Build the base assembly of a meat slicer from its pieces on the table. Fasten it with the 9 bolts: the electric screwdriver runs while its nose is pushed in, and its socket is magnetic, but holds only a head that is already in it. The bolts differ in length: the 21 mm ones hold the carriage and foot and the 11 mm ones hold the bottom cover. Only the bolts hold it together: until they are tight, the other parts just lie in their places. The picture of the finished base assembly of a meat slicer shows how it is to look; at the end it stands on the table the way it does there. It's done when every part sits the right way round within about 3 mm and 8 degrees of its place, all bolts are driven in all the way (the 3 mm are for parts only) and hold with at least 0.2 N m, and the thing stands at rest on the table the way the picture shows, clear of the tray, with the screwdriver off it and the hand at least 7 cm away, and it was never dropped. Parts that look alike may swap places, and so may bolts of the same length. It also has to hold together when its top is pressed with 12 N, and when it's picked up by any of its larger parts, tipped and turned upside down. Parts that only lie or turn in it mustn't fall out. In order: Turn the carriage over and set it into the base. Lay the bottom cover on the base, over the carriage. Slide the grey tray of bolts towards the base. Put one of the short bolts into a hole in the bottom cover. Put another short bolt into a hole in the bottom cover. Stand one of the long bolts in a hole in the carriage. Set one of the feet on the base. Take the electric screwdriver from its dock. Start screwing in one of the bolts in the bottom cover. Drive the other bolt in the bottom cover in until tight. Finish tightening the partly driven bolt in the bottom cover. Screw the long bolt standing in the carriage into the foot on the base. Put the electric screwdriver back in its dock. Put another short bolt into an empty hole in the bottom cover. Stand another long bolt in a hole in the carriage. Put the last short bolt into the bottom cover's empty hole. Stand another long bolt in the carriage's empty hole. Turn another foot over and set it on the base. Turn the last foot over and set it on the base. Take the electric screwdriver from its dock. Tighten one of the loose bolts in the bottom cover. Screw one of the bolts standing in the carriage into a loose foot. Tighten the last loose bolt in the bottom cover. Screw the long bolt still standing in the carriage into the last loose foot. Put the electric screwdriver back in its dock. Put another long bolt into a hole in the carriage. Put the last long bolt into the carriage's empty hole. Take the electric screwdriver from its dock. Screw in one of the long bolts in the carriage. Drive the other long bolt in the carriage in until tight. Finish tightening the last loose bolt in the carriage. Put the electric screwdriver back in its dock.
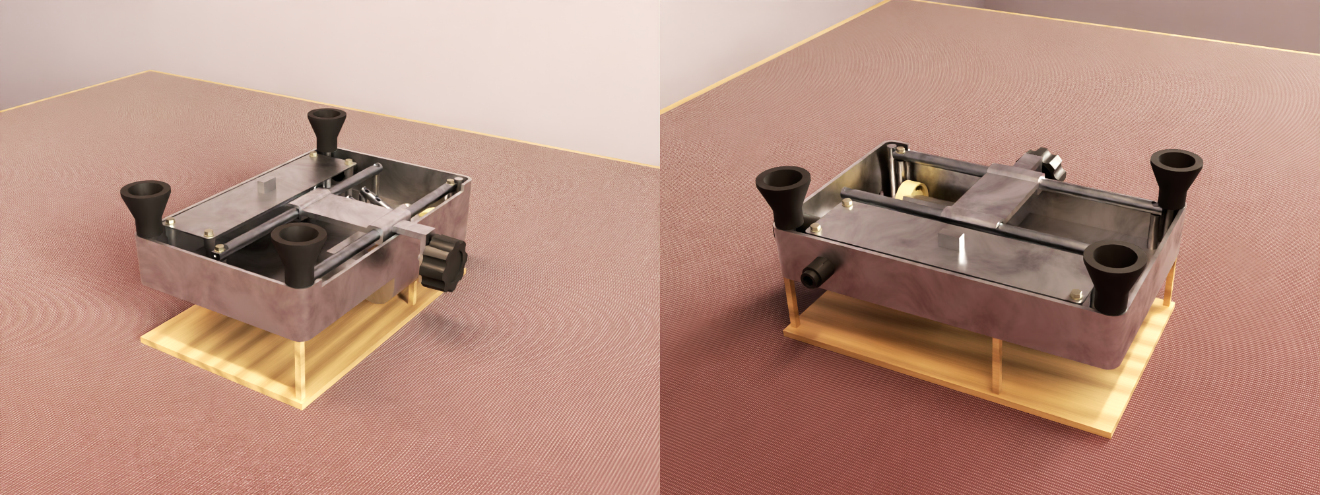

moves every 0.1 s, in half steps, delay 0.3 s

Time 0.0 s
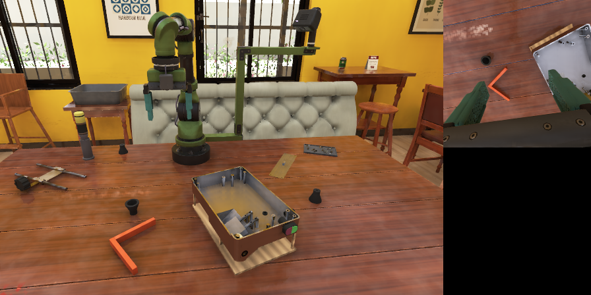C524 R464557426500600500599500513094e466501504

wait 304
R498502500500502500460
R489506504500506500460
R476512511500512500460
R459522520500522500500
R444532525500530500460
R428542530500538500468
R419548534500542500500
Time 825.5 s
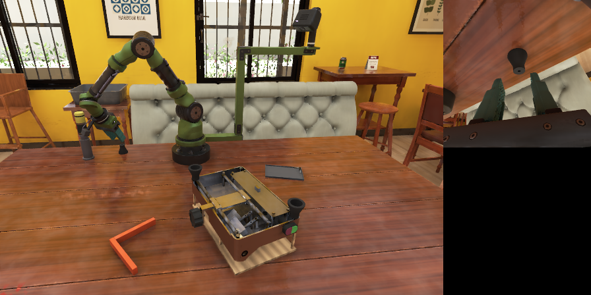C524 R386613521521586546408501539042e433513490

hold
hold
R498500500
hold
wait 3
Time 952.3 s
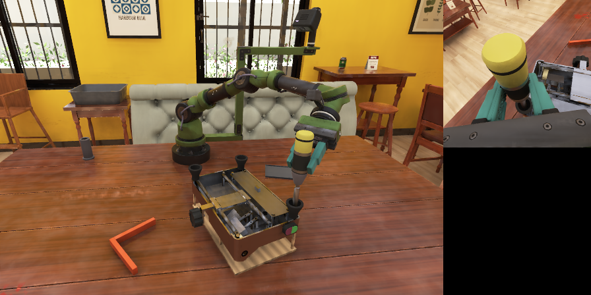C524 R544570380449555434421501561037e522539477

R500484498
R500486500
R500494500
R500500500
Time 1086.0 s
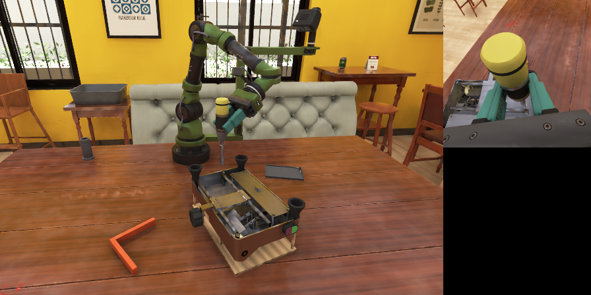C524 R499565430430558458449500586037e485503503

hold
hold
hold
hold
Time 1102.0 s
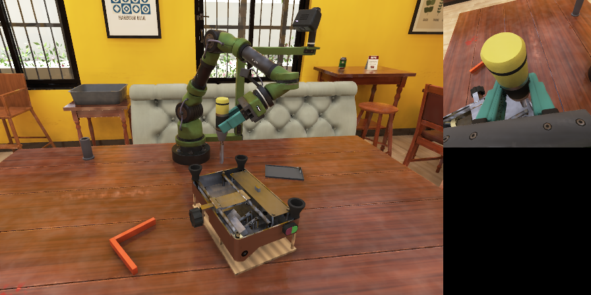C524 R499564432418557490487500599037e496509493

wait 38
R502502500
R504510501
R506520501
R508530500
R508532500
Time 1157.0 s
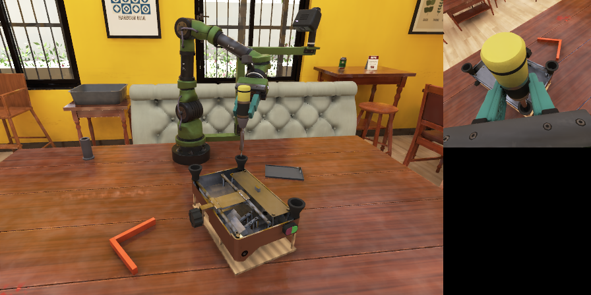C524 R516558441469557424408500538037e468500518

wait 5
R500504500
R500514500
R500524500
R500532500
R500528500
R500516500
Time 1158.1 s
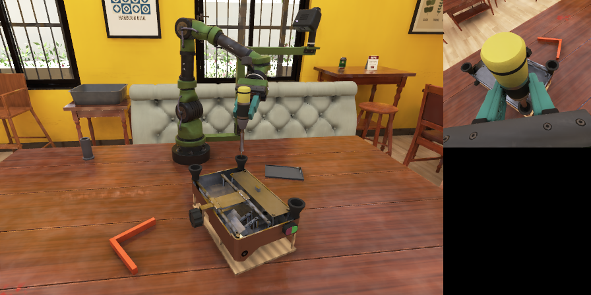C524 R516560441469557424408500538037e468500517

R500508500
R500504500
R500504500
R500504502
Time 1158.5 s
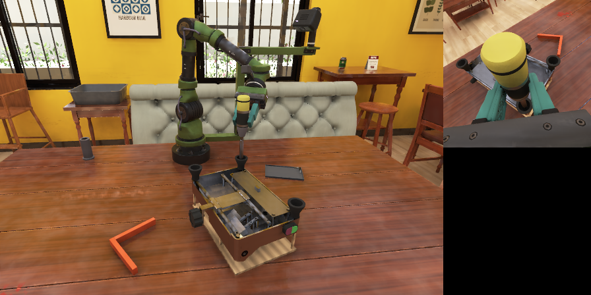C524 R516565441469557424408500538037e470500516

R500504502
hold
hold
hold
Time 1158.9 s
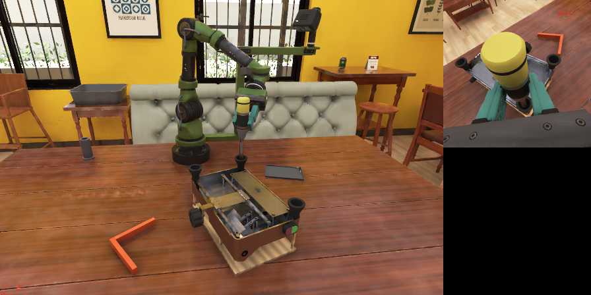C524 R516567441469557424408500538037e471500515

hold
hold
hold
hold
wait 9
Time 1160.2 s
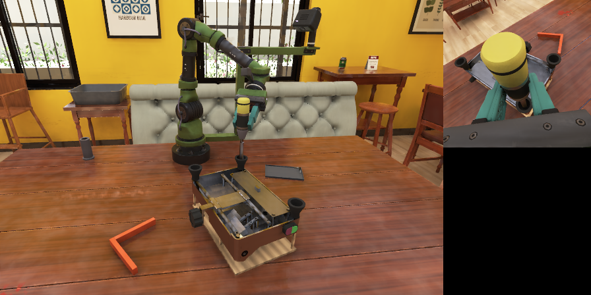C524 R516567441469557424408500538037e471500515

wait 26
R500500500
R500504502
R502508502
R502508500
R500508500
R500506500
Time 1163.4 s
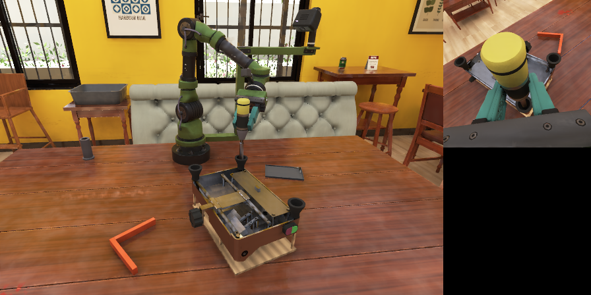C524 R516568441469557424408501538037e471500515

R500506502
R498508502
R498508502
R498508500
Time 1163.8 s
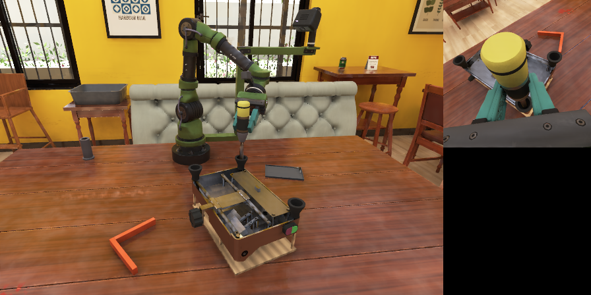C524 R516570441469557424408500538037e472500514

hold
R500508500
hold
hold
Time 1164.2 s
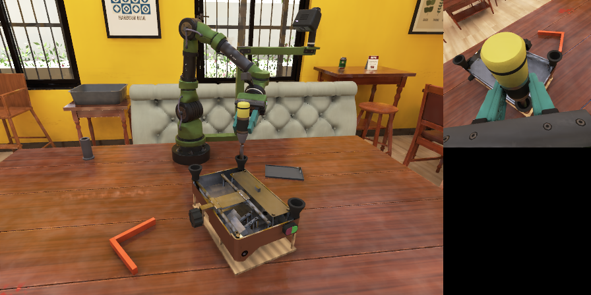C524 R516570441469557424407501538037e472500514

R498506502
R496508503
R496508501
hold
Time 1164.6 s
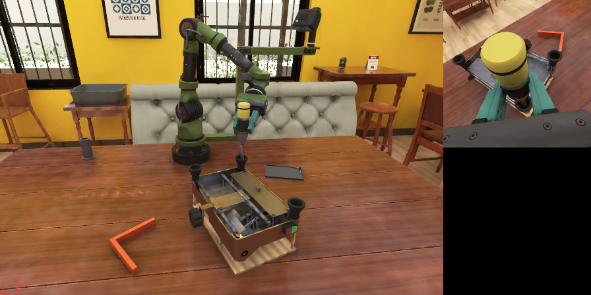C524 R516571441469556424407500538037e473500514

R496506499502502502500
hold
R498508498
hold
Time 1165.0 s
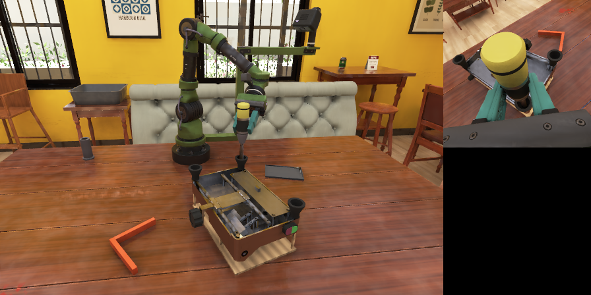C524 R516571441469556423407501538037e472500514

R498508498
R498508500
hold
hold
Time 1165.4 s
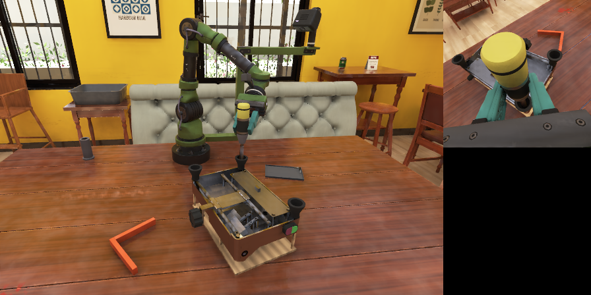C524 R516571441469557424408501538037e473500514

hold
R496506501
hold
hold
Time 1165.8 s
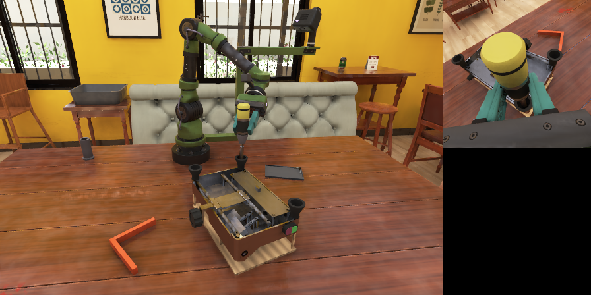C524 R516571441469556424408501538037e473500513

hold
hold
hold
R498508500
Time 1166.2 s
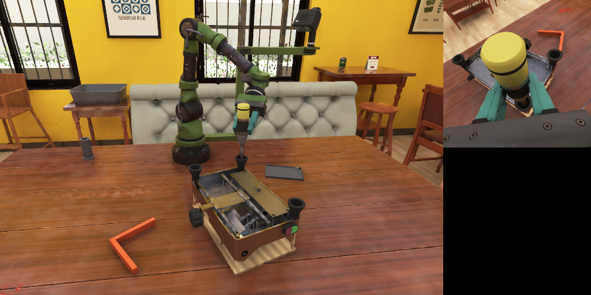C524 R516571441469556424408501538037e473500514

hold
R498508500
hold
hold
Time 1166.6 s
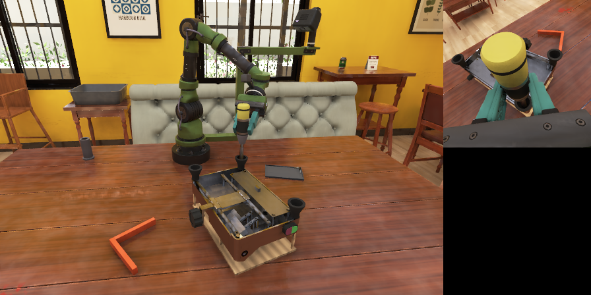C524 R516572441469556424408501538037e473500513

hold
hold
hold
hold
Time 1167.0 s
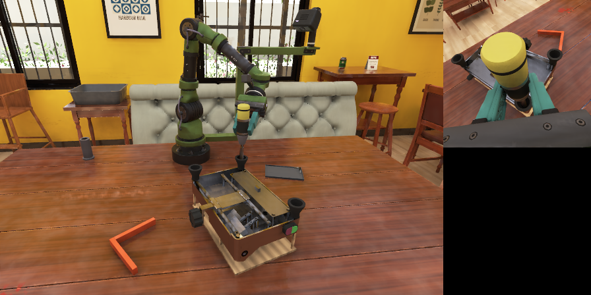C524 R516572441469556424408501538037e473500513

R496508501
hold
hold
hold
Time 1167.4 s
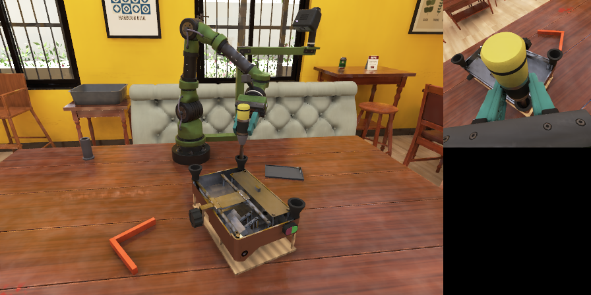C524 R516572441469556424408501538037e473500513

R496508501
hold
hold
hold
